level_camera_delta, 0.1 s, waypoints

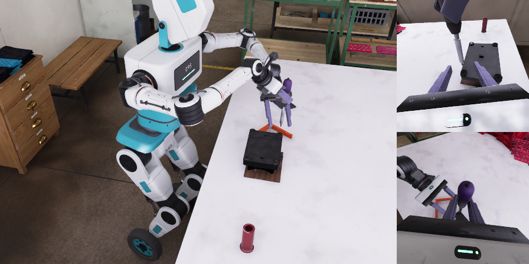R 345 835 1316, 62 71 34, 48 0 -88, 29. L 339 973 1329, 6 52 -85, -100 -1 -7, 70. Base. Camera 1883, 0 61 79, 100 0 0

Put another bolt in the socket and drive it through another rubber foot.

R500507500500501500471 L498500521500499500500 B500500500
